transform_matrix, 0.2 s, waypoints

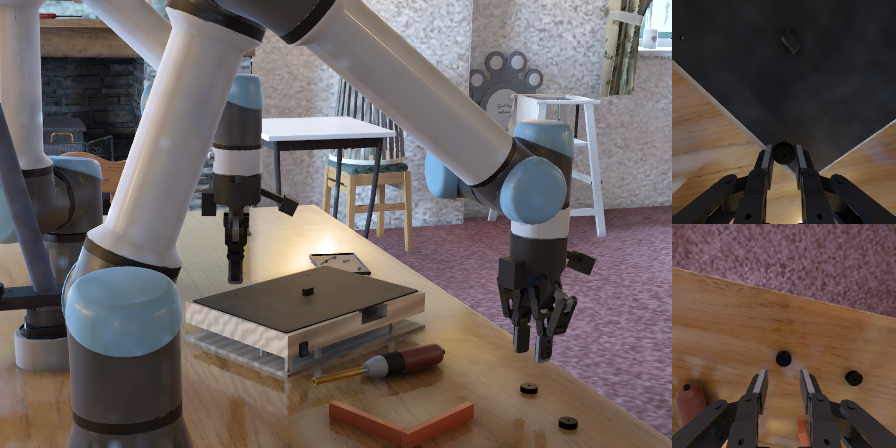R 618 -305 74, 0 0 -100, 21 -98 0, 35. L 286 43 111, -2 1 -100, -24 -97 0, 23. Camera -56 -1439 525, 32 92 -22, 95 -32 2
right matrix: 0.978 0.211 0.005 0.618 0.211 -0.978 0.003 -0.305 0.005 -0.002 -1.000 0.074; gripper: 0.035
left matrix: 0.970 -0.242 -0.017 0.286 -0.242 -0.970 0.008 0.043 -0.019 -0.004 -1.000 0.111; gripper: 0.023

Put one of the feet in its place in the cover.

right matrix: 0.978 0.211 0.005 0.618 0.211 -0.978 0.003 -0.305 0.005 -0.002 -1.000 0.075
left matrix: 0.970 -0.242 -0.009 0.286 -0.242 -0.970 0.005 0.041 -0.010 -0.003 -1.000 0.098; gripper: 0.000
